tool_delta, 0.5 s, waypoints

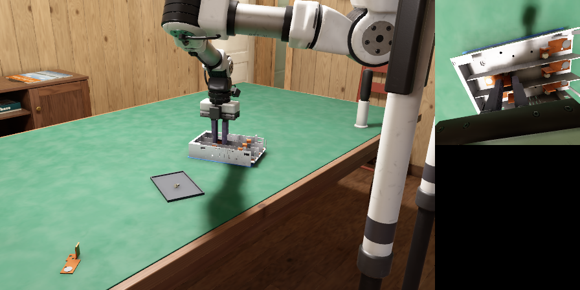R 7 416 1166, 0 100 0, 93 0 -38, 19. Base. Camera 1224, 0 35 94, 100 0 0

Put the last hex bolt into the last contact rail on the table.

R478498465500500500512 B500500500
